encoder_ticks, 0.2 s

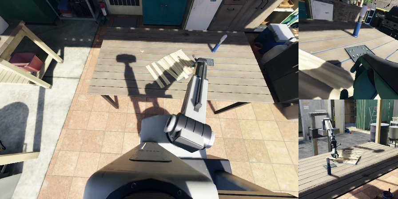R joints 23 71 159 -6 -33 47, 735 -272 39, 29 26 -92, 54 -84 -7, 25, tips 16 17 107, 16 78 105, 6 36 86, -8 32 78, -18 32 70. Torso joints 690. Base. Camera 10 172 884, 36 1 -93, 3 -100 0
2310,2860,159,1974,1673,2578,25,16,17,107,16,78,105,6,36,86,-8,32,78,-18,32,70,690,0,0,2048

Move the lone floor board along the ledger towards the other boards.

2306,2857,163,1950,1667,2600,25,16,18,107,16,78,105,6,36,86,-8,31,77,-18,32,71,690,0,0,2048
